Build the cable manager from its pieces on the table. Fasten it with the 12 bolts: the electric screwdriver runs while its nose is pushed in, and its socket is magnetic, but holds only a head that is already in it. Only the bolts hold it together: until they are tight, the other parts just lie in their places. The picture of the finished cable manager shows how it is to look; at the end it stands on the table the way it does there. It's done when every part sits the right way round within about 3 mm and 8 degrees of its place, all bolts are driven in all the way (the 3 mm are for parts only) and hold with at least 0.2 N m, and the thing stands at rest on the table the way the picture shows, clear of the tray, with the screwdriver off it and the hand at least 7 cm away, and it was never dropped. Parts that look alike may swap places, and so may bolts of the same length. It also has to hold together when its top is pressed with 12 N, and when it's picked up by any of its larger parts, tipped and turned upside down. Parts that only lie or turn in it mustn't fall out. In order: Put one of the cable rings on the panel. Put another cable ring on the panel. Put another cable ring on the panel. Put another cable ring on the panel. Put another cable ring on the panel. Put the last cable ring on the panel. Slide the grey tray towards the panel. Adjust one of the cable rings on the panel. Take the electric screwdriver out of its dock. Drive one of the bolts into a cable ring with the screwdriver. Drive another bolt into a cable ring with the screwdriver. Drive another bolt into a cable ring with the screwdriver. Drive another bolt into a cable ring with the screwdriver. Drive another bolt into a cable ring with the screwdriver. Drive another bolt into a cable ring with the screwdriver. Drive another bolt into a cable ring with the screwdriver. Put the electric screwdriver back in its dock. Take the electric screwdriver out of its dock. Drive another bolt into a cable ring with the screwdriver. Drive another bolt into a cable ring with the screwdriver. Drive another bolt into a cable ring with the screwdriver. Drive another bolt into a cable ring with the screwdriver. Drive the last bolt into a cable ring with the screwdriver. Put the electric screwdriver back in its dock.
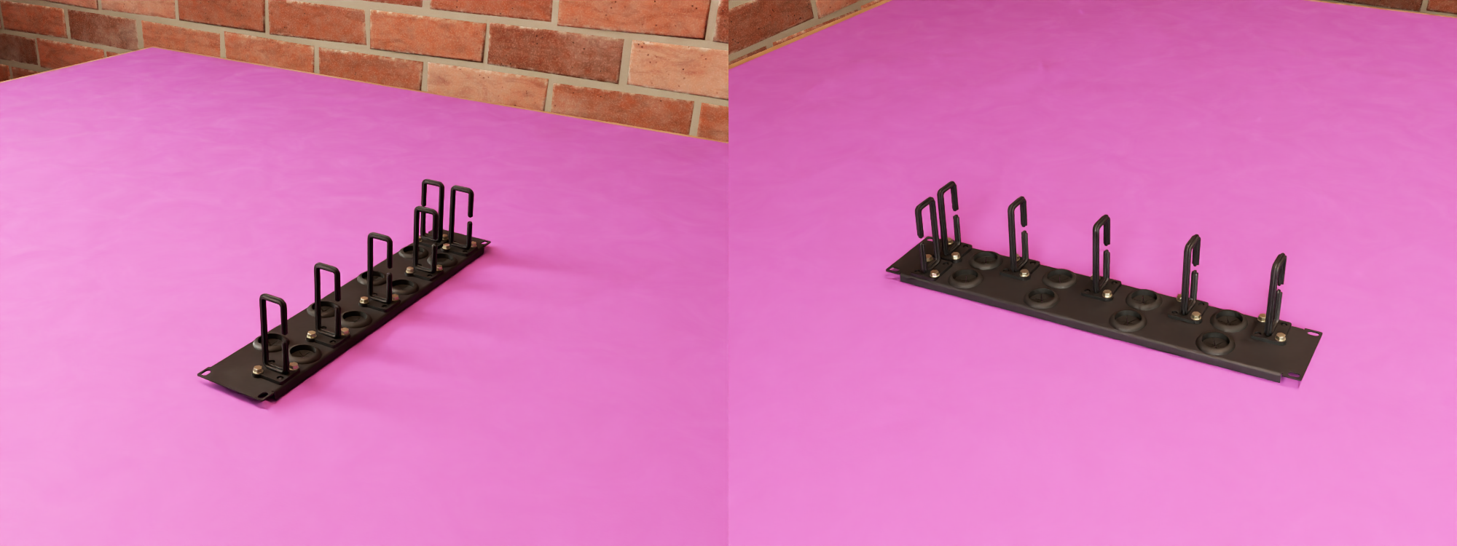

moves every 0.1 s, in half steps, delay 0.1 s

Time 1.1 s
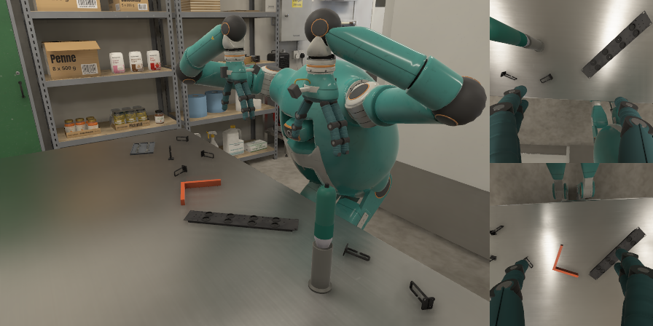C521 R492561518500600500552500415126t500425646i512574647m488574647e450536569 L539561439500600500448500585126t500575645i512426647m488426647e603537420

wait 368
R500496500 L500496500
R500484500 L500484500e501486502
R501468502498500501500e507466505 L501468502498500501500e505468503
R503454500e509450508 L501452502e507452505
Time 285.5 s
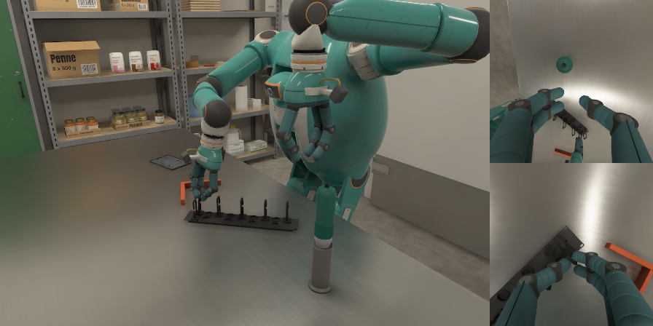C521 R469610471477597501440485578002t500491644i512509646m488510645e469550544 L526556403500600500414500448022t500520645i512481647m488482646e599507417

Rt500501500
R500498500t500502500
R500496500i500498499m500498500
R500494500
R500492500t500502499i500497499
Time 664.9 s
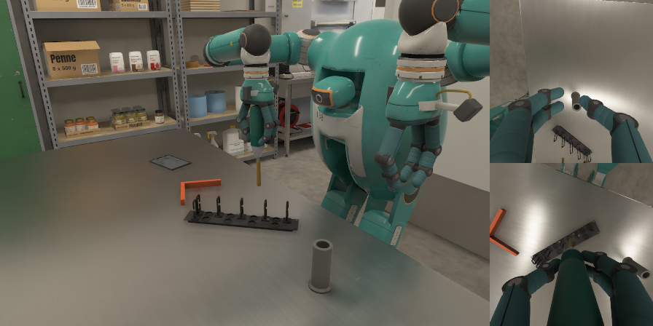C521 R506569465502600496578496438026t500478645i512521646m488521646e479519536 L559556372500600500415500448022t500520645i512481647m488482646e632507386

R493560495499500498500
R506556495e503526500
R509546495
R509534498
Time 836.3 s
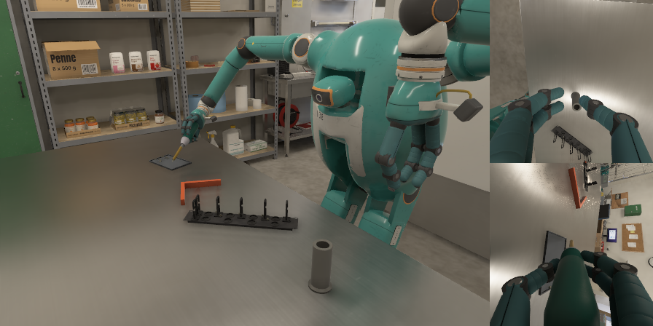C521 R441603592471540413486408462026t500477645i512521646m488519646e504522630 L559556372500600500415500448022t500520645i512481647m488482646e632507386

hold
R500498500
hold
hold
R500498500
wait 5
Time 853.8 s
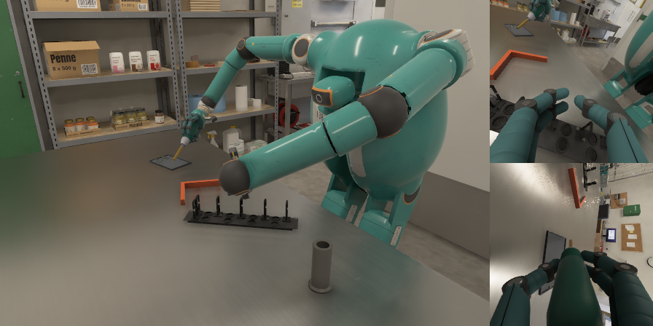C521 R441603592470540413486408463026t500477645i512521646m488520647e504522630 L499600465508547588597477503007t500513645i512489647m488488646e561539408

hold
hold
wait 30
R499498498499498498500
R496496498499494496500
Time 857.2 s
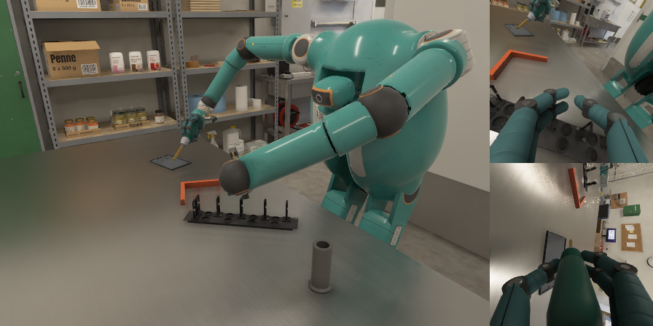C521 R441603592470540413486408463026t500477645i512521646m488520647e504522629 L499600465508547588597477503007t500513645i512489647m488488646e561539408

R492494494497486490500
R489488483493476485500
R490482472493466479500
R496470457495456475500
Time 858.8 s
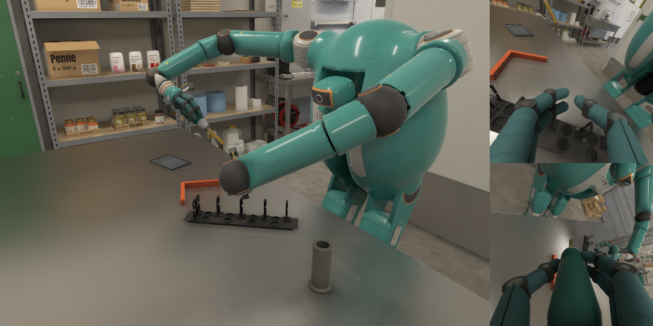C521 R458573545567555450511426434026t500477645i512521646m488520647e483514602 L499600465509547588597477503007t500513645i512489647m488488646e561539408

R527462407519474520500e482460447
R525466404518476524500
R527470400517478527500
R522472401517480530500
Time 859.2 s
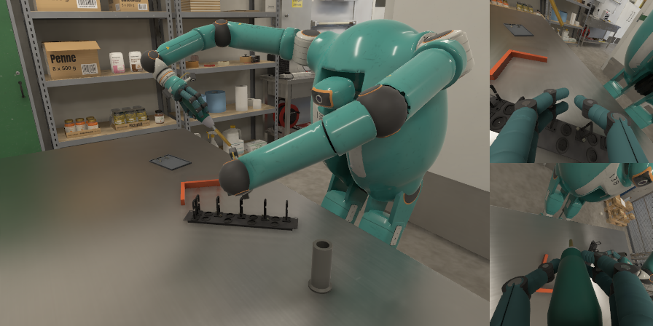C521 R464566526565571473536440429026t500478645i512521646m488520647e479506591 L499600465509547588597476503007t500513645i512489647m488488646e561539408

R519480401515482531500
R518486397512484534500
R517494398511486535500
R517502398509486536500
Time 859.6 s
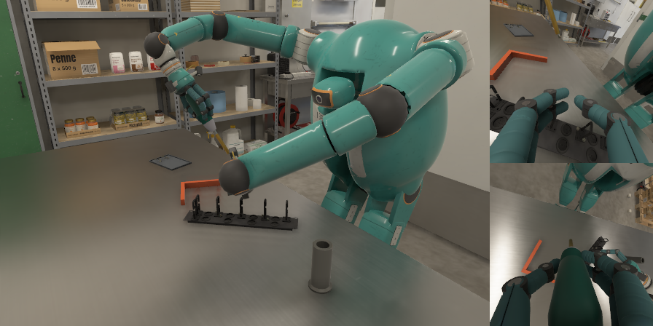C521 R468562505549587490557459429026t500478645i512521646m488520647e476500574 L499600465509547588597477503007t500513645i512489647m488488646e561539408

R515510402506488539500e510472409
R514512400505490540500
R512514405502492540500m500482493
R507528414502492537500
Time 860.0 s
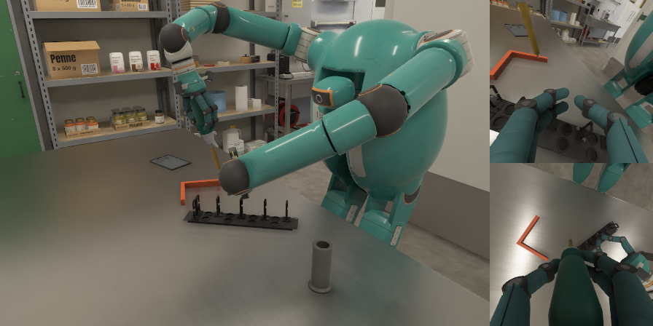C521 R471564483523597499572482433026t500478645i512522646m488520647e478494554 L499600465508547588597477503007t500513645i512489647m488488646e561538408

R504534427500492534500
R502546449499496524500
R499552470499498514500
R494556489i500476490
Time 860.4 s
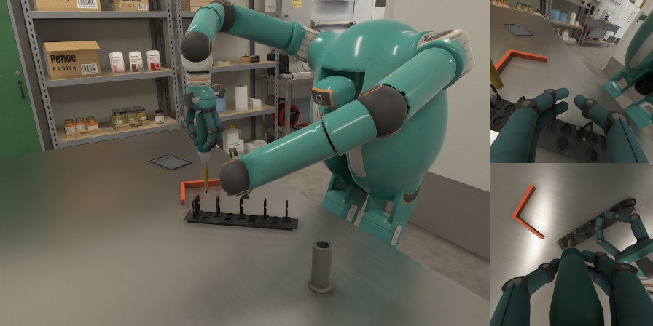C521 R472572467499600501578501437026t500478645i512522646m488520647e482494539 L499600465509547588597477503007t500513645i512489647m488488646e561539408

R492550499
R490540503
R494526502
R497514503
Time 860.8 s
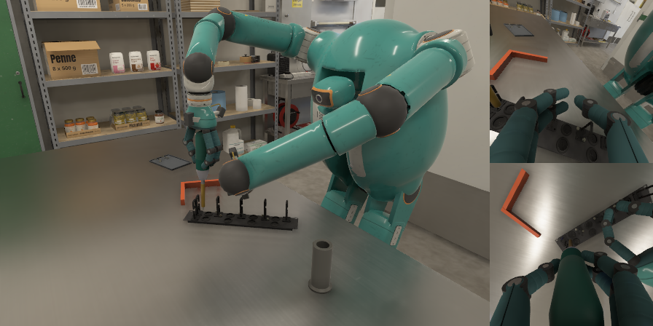C521 R470584466497600501578503437026t500478645i512522646m488520647e481501536 L499600465508547588597477503007t500513645i512489647m488488646e561538408

R498506501
hold
hold
hold
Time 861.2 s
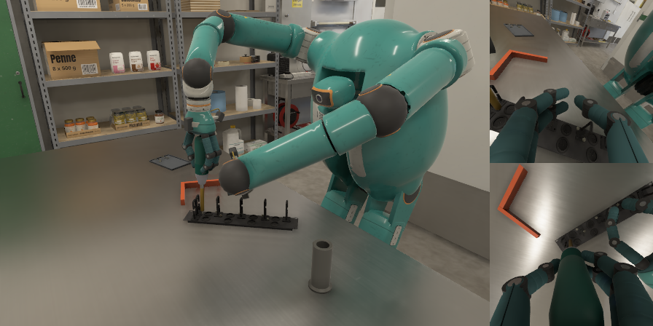C521 R469585466497600500578503437026t500478645i512522646m488520647e481501536 L499600465508547588597477503007t500513645i512489647m488488646e561538408

hold
hold
hold
hold
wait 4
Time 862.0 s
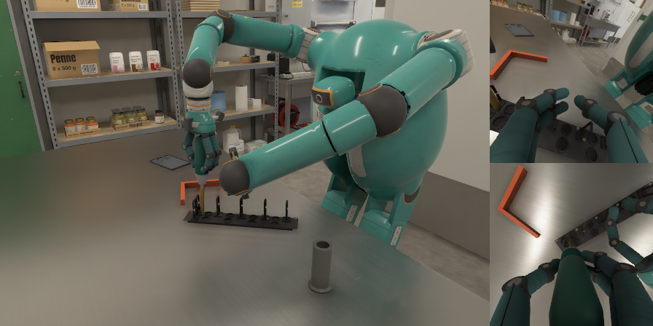C521 R470585466497600501578503437026t500478645i512522646m488520647e481501536 L499600465508547588597477503007t500513645i512489647m488488646e561539408

hold
hold
hold
hold
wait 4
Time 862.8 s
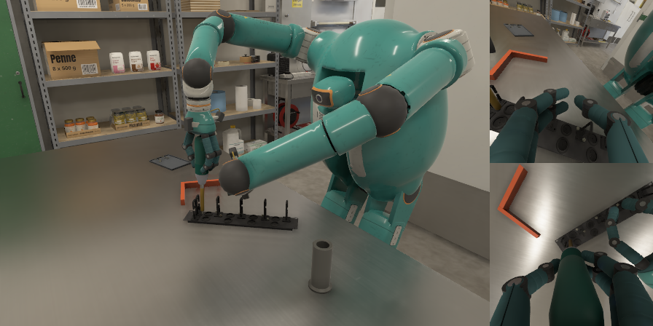C521 R470585466497600501578503437026t500478645i512522646m488520647e481501536 L499600465508547588597477503007t500513645i512489647m488488646e561539408

hold
hold
hold
hold
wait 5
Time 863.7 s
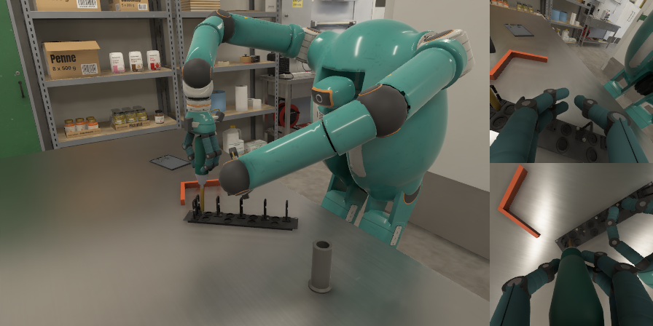C521 R470585466497600501578503437026t500478645i512522646m488520647e481501536 L499600465508547588597477503007t500513645i512489647m488488646e561539408

hold
hold
hold
hold
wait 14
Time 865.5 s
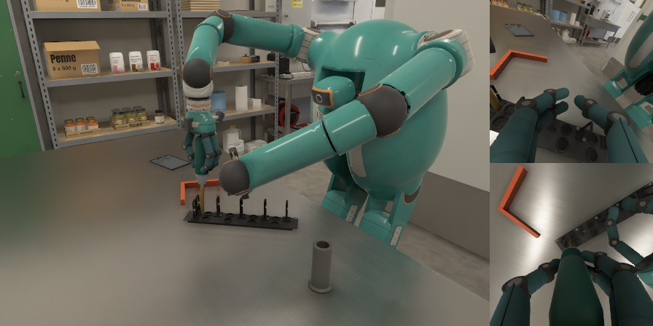C521 R470585466497600501578503437026t500478645i512522646m488520647e481501536 L499600465508547588597477503007t500513645i512489647m488488646e561539408

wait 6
Rt500527488
hold
hold
hold
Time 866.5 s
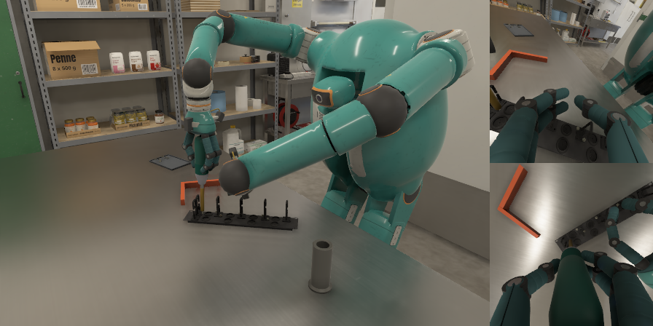C521 R470585466497600501578503437026t500478645i512522646m488520647e481501536 L499600465508547588597477503007t500513645i512489647m488488646e561539408

hold
hold
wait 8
R498498501
R494498502
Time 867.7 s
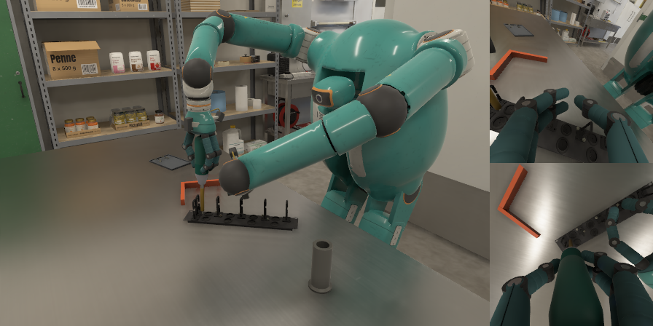C521 R470585466497600501578503437026t500478645i512522646m488520647e481501536 L499600465508547588597477503007t500513645i512489647m488488646e561539408

R493500504
R493500504
hold
R498498501
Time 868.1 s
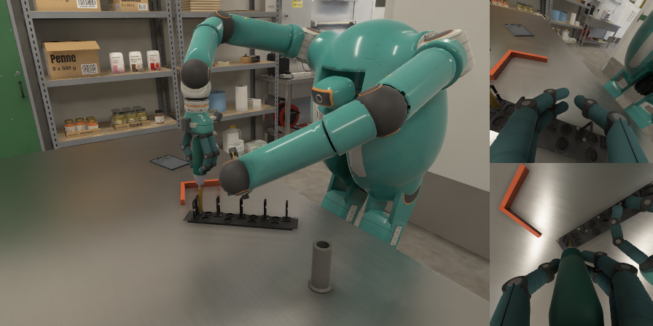C521 R468586467497600501578503437026t500478645i512522646m488520647e481502536 L499600465508547588597477503007t500513645i512489647m488488646e561539408

R500500500
Rm500481493
R500500500
R499500498
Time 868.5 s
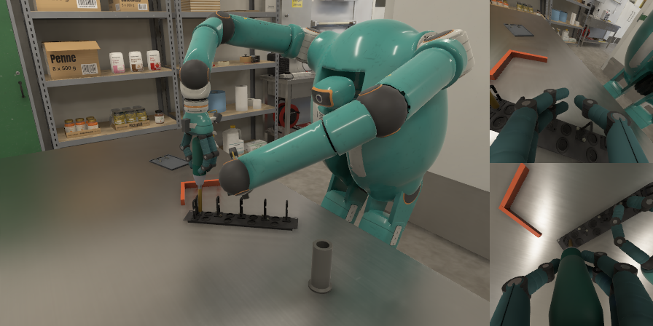C521 R468586467497600501578503437026t500478645i512522646m488520647e481502536 L499600465508547588597477503007t500513645i512489647m488488646e561539408

R500502500
R502502499
hold
hold
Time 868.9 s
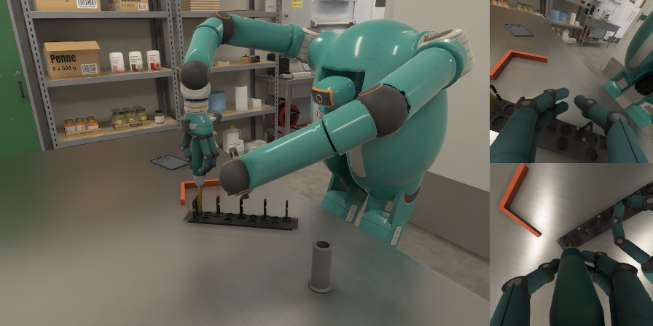C521 R468586467497600500578503437026t500478645i512522646m488520647e481502536 L499600465508547588597477503007t500513645i512489647m488488646e561538408

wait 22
R500500500
R498496501
R498494501
R500492500i500476489
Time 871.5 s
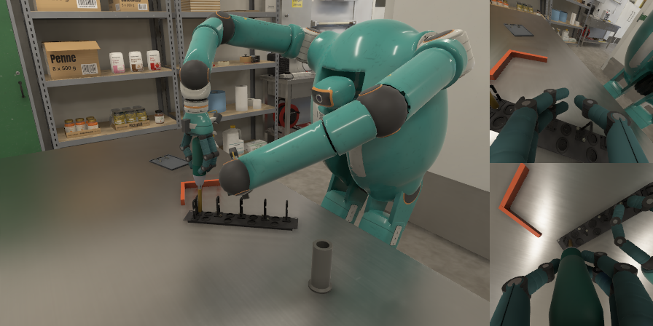C521 R468586467497600501578503437026t500478645i512522646m488520647e481502536 L499600465509547588597477503007t500513645i512489647m488488646e561539408

R502492499
hold
hold
Ri500476490
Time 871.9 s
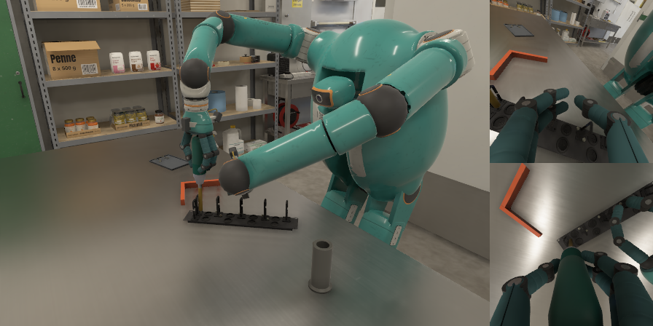C521 R468585467497600501578503437026t500478645i512522646m488520647e481502536 L499600465508547588597477503007t500513645i512489647m488488646e561538408

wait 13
Rm500481492
hold
hold
hold
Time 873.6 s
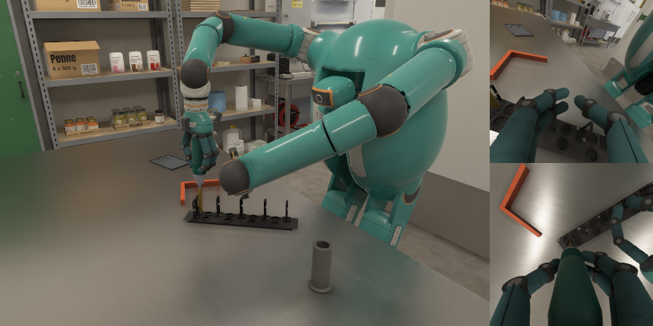C521 R468586467497600500578503437026t500478645i512522646m488520646e481502536 L499600465508547588597477503007t500513645i512489647m488488646e561538408

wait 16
R498498501
hold
hold
R500498500
R499500498
hold
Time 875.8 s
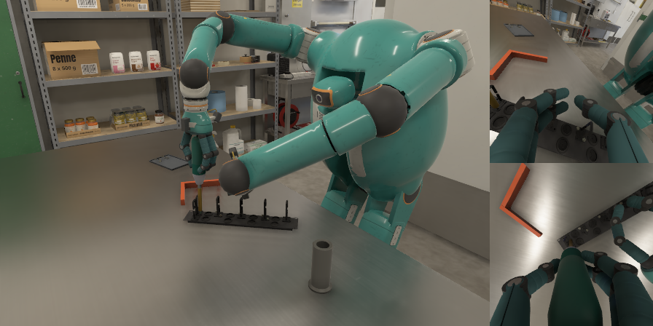C521 R468586467497600500578503437026t500478645i512522646m488520646e481502536 L499600465508547588597477503007t500513645i512489647m488488646e561539408

R500500500
R500500500
R500502500
R502502499
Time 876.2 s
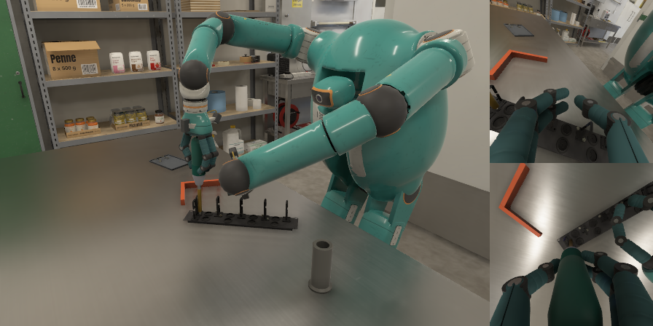C521 R467586467497600500578503437026t500478645i512522646m488520646e481502536 L499600465508547588597477503007t500513645i512489647m488488646e561538408

R503502500
hold
hold
hold
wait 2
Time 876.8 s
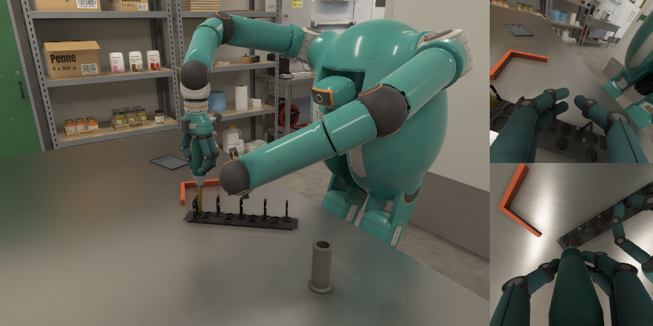C521 R468586467497600501578503437026t500478645i512522646m488520646e481502536 L499600465508547588597477503007t500513645i512489647m488488646e561539408

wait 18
R500498500
R500494500
R499492498
R499490498
hold
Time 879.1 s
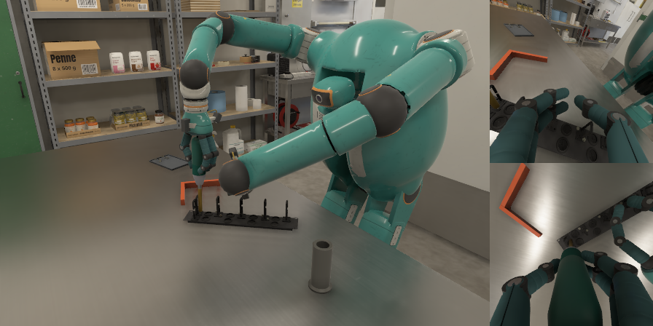C521 R468586467497600501578503437026t500478645i512522646m488520646e481502536 L499600465508547588597477503007t500513645i512489647m488488646e561538408

R500494500
hold
hold
hold
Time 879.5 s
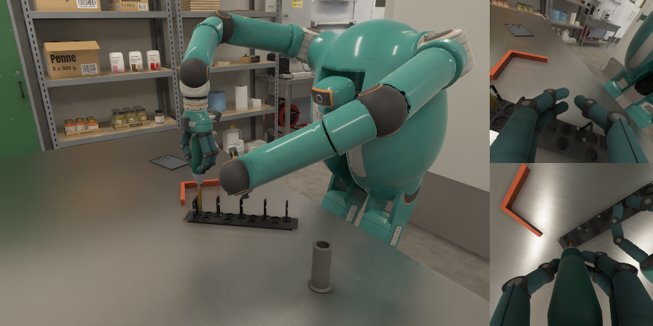C521 R468585467497600501578503437026t500478645i512522646m488520646e481502536 L499600465508547588597477503007t500513645i512489647m488488646e561538408

hold
hold
hold
hold
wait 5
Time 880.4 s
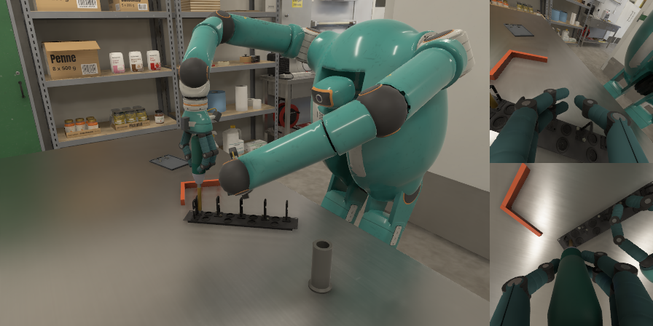C521 R467585467497600500578503437026t500478645i512522646m488520646e481502536 L499600465508547588597477503007t500513645i512489647m488488646e561538408

hold
hold
hold
hold
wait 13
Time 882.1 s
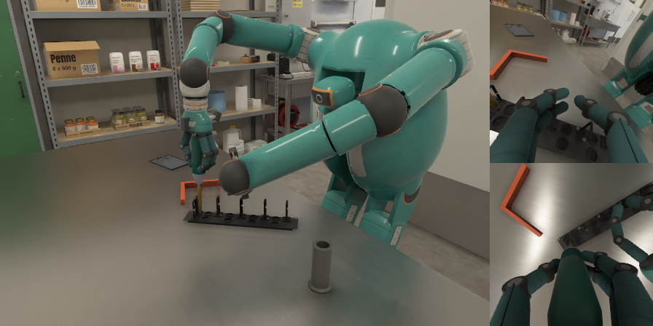C521 R467585467497600501578503437026t500478645i512522646m488520646e481502536 L499600465508547588597477503007t500513645i512489647m488488646e561539408

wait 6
R501500502
R501502502
R501502502
R502500499
R503500500
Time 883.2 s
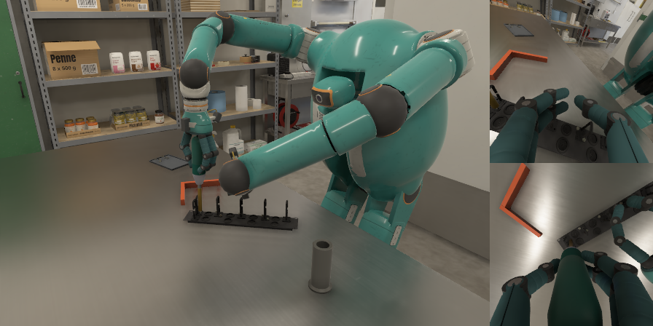C521 R468586467497600500578503437026t500478645i512522646m488520646e481502536 L499600465508547588597477503007t500513645i512489647m488488646e561539408

hold
R501500502
R500502500
R500502500
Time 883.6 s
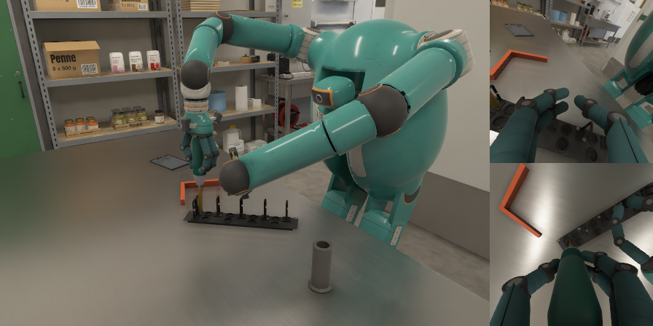C521 R468586467497600500578503437026t500478645i512522646m488520646e481502536 L499600465508547588597477503007t500513645i512489647m488488646e561539408

R500502500
hold
R500500500
hold
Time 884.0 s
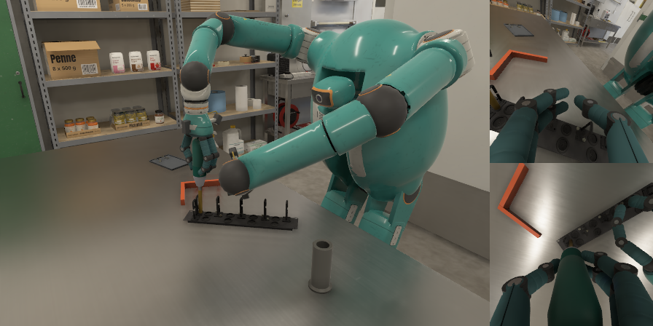C521 R468587467497600501578503437026t500478645i512522646m488520646e481503536 L499600465508547588597477503007t500513645i512489647m488488646e561539408

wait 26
R501498502
hold
R498500501499500498500
R497500503
R497502503499500498500
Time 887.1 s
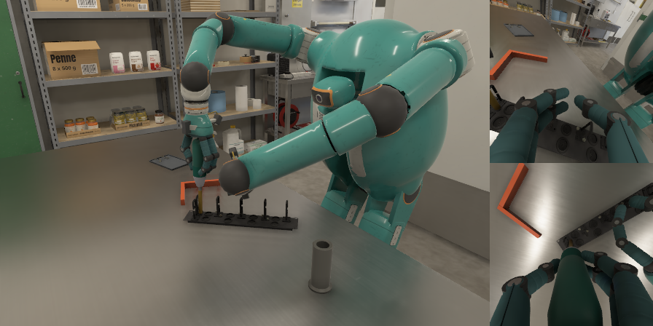C521 R468587467497600500578502437026t500478645i512522646m488520646e481503536 L499600465508547588597477503007t500513645i512489647m488488646e561538408

R498502501 L501500502
R500504500
R500506500
R500508500
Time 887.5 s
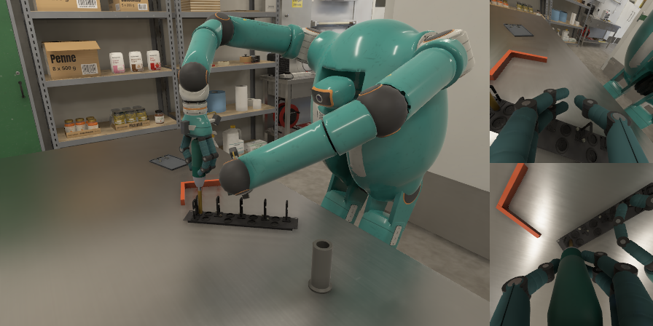C521 R467588467498600499578501437026t500478645i512522646m488520646e480503537 L500600466508547588597477503007t500513645i512489647m488488646e561538408

R500508500 Le497492500
R500510500 L500504500
L498510501e494498505
R498510501 L498516501
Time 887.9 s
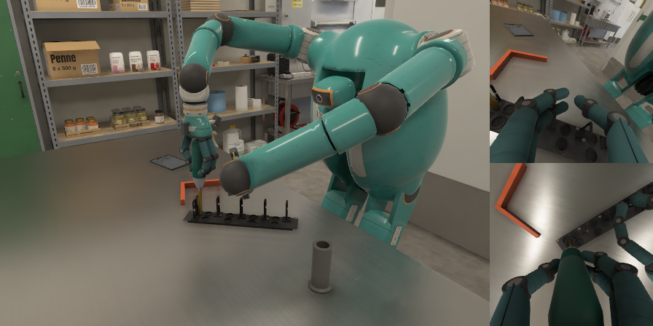C521 R467588467498600499578501437026t500478645i512522646m488520646e480504536 L500600466508547588597477503007t500513645i512489647m488488646e560538409

L497514500
L499514498
L499510498
L499508498
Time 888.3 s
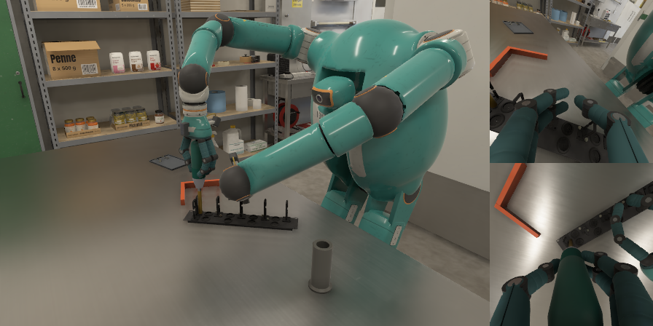C521 R467589467498600499578501437026t500478645i512522646m488520646e480504536 L499604466509547588597477503007t500513645i512489647m488488646e559540410

L499506498
R500508503
R500510503 L502506499m500498501
hold
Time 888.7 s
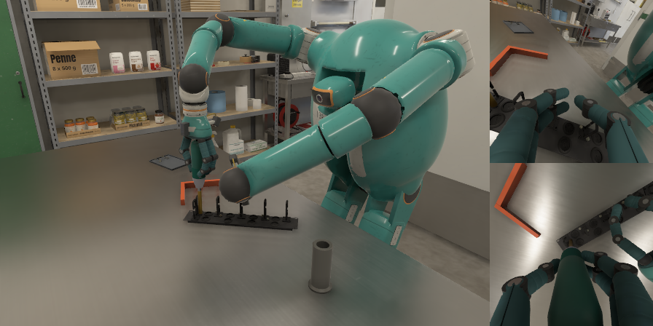C521 R467589467498600499578501437026t500478645i512521646m488520646e480504536 L499604466508547588597477503007t500513645i512489647m488490646e559540411

Lm500497502
hold
R500510503 Lm500496502
hold
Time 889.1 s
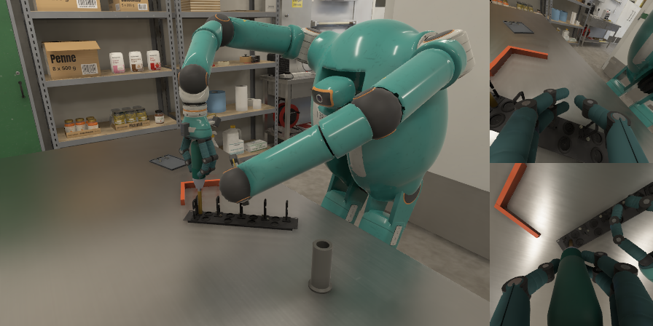C521 R467589467498600499578501437026t500478645i512521646m488520646e480504536 L499604466508547588597477503007t500513645i512489647m488490646e559540410

R501508502 Lm500495501
hold
R501510502
Lm500495502
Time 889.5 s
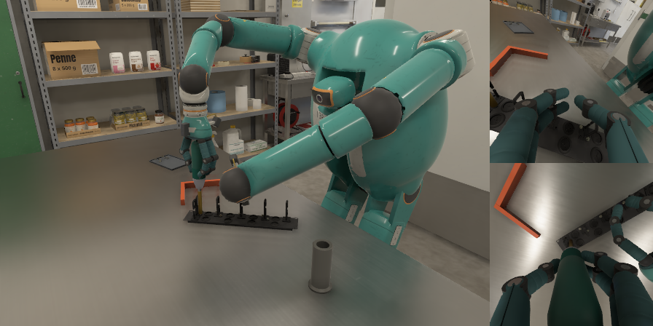C521 R467589467498600499578501437026t500478645i512521646m488520646e480504537 L499604466508547588597477503007t500513645i512489647m488489646e559540410

hold
R500510503 Lm500494502
Lm500494502
hold
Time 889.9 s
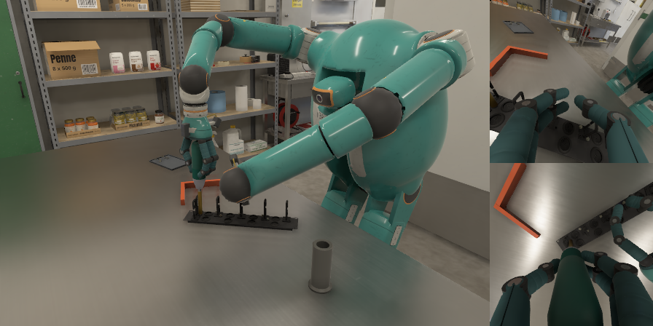C521 R467589467498600499578501437026t500478645i512521646m488520646e480504537 L499604466508547588597477503007t500513645i512489647m488489646e559540410

hold
R500510500 Lm500494503
Lm500493503
hold
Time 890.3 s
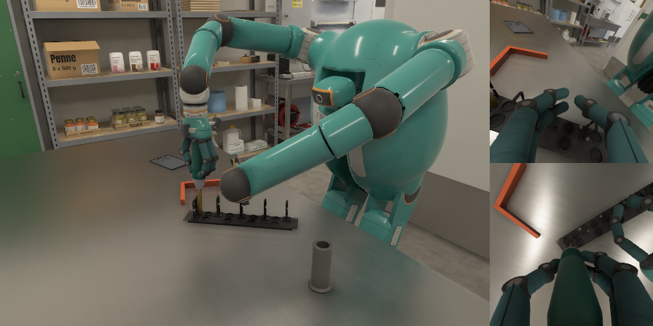C521 R467589467498600499578501437026t500478645i512521646m488520646e480504536 L499604466508547588597477503007t500513645i512489647m488489646e559540410

hold
Lm500493502
R501512502
hold
